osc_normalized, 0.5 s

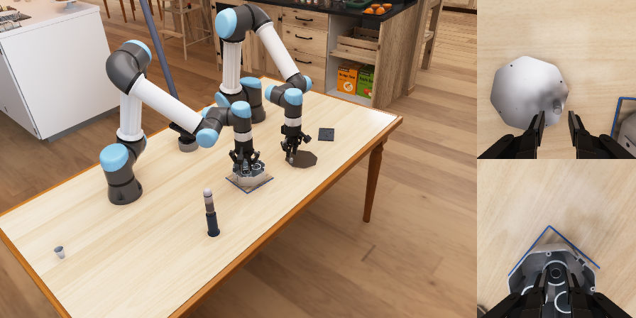R 429 -30 89, 0 -1 -100, -84 -54 0, 25. L 498 205 67, 0 -4 -100, -4 -100 4, 36. Camera 1403 -985 1093, -59 56 -58, 72 69 -8

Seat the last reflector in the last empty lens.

[-0.141, -0.485, 0.077, 0.117, 0.077, 0.174, 0.32, 0.000, 0.000, 0.000, 0.000, 0.000, 0.000, 0.16]
